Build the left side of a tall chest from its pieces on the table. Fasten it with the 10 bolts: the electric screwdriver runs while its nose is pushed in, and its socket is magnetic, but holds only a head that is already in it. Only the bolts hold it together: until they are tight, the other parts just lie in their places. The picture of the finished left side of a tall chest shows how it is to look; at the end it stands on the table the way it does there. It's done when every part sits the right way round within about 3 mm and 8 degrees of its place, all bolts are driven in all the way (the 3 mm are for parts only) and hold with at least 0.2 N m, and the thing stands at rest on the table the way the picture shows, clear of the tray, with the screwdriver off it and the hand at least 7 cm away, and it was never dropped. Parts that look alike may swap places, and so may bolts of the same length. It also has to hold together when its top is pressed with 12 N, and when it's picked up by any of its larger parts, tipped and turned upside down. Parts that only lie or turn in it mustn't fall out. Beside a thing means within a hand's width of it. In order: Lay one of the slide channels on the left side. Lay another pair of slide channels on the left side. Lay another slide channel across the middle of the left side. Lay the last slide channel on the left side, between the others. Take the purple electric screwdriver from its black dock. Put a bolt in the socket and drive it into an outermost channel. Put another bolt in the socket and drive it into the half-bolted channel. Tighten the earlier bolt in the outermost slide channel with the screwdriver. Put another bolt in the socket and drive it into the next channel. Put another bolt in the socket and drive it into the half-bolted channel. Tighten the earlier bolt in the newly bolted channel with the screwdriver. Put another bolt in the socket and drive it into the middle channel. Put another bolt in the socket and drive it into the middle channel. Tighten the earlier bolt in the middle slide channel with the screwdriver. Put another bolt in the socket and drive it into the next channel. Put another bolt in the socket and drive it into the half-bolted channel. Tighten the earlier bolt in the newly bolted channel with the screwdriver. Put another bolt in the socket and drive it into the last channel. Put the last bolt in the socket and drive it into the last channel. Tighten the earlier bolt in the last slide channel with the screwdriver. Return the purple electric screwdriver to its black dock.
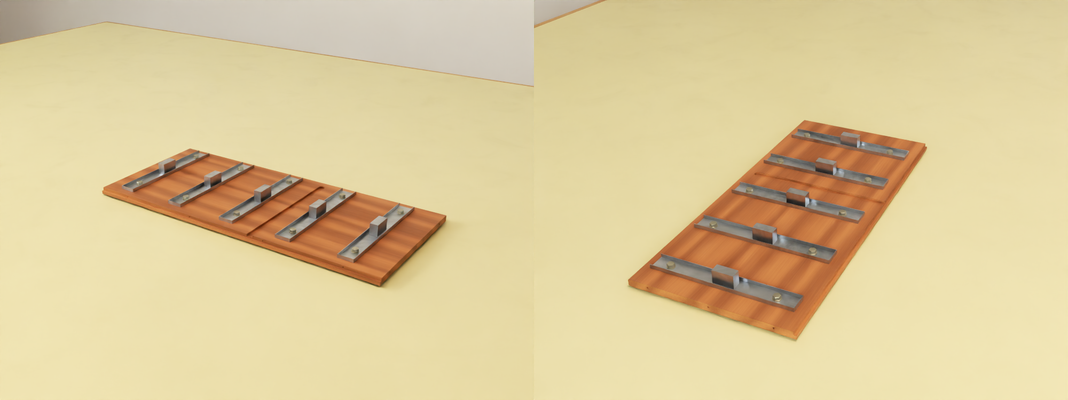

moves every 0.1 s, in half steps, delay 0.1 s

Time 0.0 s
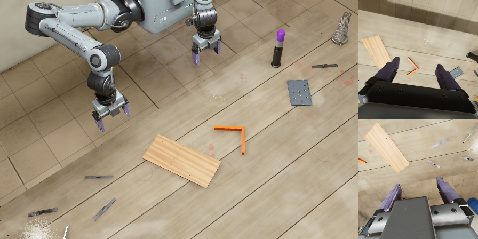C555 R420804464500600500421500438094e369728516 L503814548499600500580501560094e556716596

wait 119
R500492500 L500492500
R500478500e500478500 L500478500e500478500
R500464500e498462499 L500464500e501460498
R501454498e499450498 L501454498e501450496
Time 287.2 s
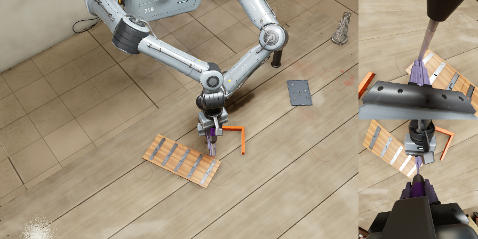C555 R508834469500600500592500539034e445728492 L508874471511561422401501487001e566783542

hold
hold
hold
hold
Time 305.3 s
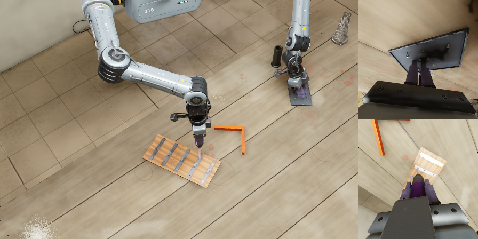C555 R494853475500600500514500401034e428751484 L613890556533592480550501587010e602767619

R500502500
L500502500500500500490
hold
R500502500
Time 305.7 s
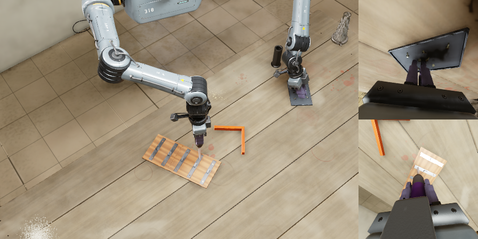C555 R494853475500600500514500401034e428751484 L613890556533592480550501587010e602767619

hold
hold
hold
hold
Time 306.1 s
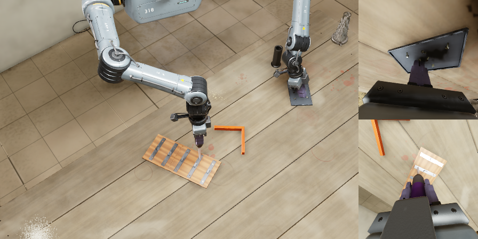C555 R494853475500600500514500401034e428751484 L613890556533592481550500587002e602767619

hold
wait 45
R499500502
R501500502
hold
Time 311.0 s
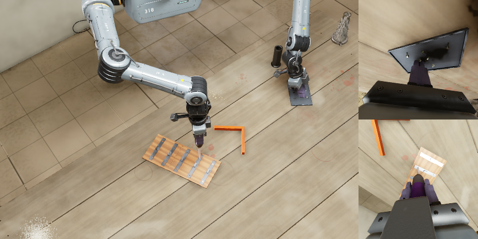C555 R494853475500600500514500401034e428751484 L613890556533592480550501587002e602767619

R501500502
R501500502
hold
R500500500
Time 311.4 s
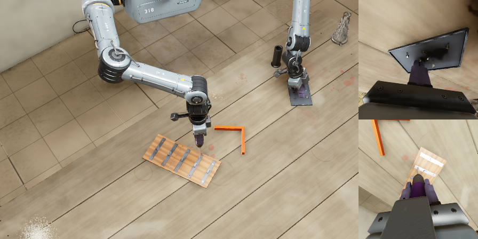C555 R494853476500600500514500401034e429751484 L613890556533592480550500587002e602767619

hold
hold
R500500500
hold
hold
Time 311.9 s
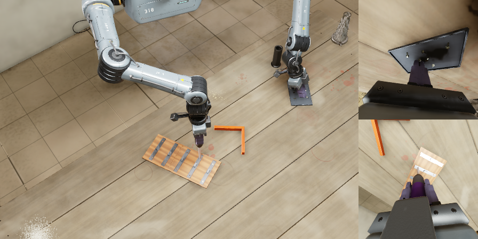C555 R494853475500600500514500401034e428751484 L613890556533592480550501587002e602767619

hold
hold
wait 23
R501498502
hold
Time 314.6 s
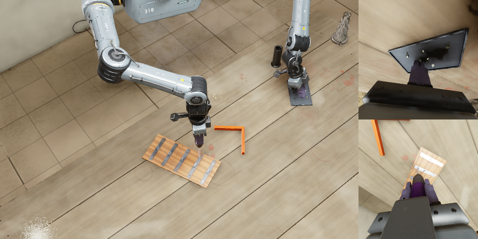C555 R494852475500600500514500401034e428751484 L613890556533592480550501587002e602767619

R501500502
hold
R500500500
hold
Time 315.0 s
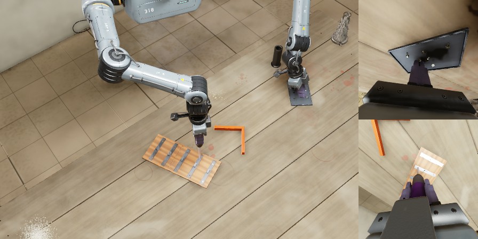C555 R494852476500600500514500401034e428751484 L613890556533592480550501587002e602767619

hold
R500500500
hold
hold
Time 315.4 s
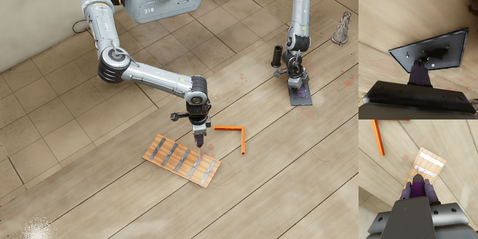C555 R494853475500600500514500401034e428751484 L613890556533592480550501587002e602767619

hold
hold
hold
hold
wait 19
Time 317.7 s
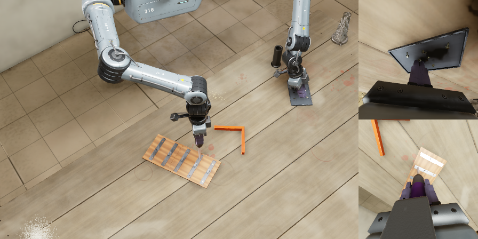C555 R494853475500600500514500401034e428751484 L613890556533592480550501587002e602767619

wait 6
R500502500 L500496500
L500486500
R500504500 L499468498
R499508502 L493448496502504499500
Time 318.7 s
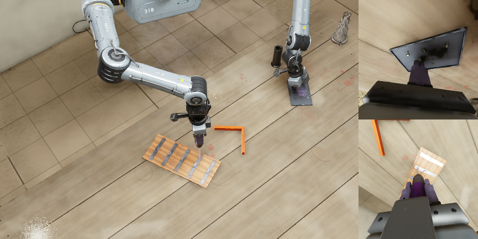C555 R494853475500600500514500401034e428751484 L612885555533592480550500586002e603764620

L478450489504516495500
R501506502 L460466481507530492500
R499506502 L437482473510544488500
L422492462511558485500
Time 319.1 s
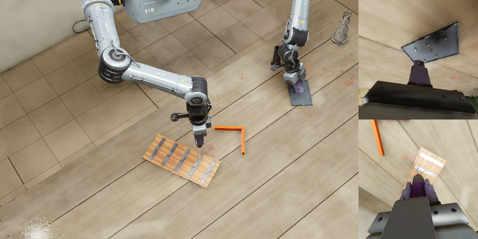C555 R494853475500600500514500401034e429751484 L601878550534591476572491569002e604761620

R500508500 L412500459512564481500
L409502456513564479500e493542475
L409502456513562477500
L411500454514562475500
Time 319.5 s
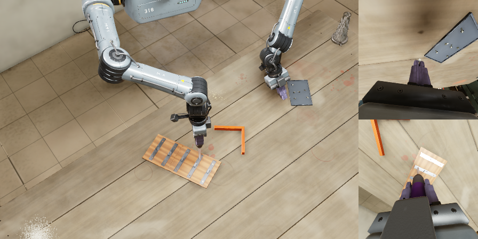C555 R494853475500600500514500401034e429751484 L583878542535588469591474531002e602771615

L412500459514562475500
L412498459514562473500
L413498457515562471500
L411500456513560471500e485538420
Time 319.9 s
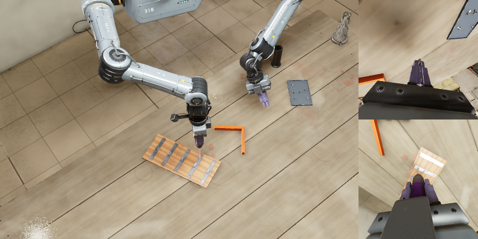C555 R494853475500600500514500401034e429751484 L561878532537584460585452478002e598782606

L411500456514560469500
L413500457516560467500
L412500459517558465500
L410500460515558465500
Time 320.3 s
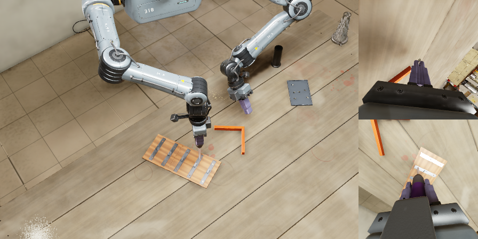C555 R494853475500600500514500401034e429752484 L540878522538579452551439440002e592787581

L410500458515556463500
R499502502 L412502461516554461500
L412502461516554461500
R499500502 L410500458516554461500
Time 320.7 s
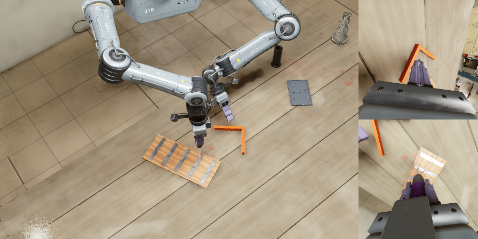C555 R494853475500600500514500401034e428751484 L523878514539574445507438422002e578792560

L410500458517552459500
L410500458517550459500
L410500458515550457500
L411500456515550457500
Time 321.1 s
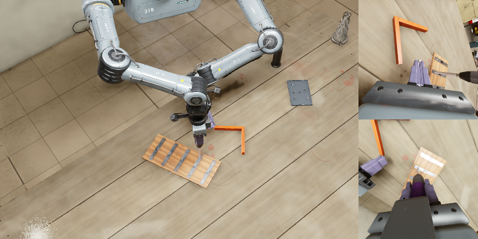C555 R494853475500600500514500401034e428751484 L503878505540568438457454422002e561799551

L410500458516546455500
L414500461516544455500
L421500465515542458500
L436500470510534466500
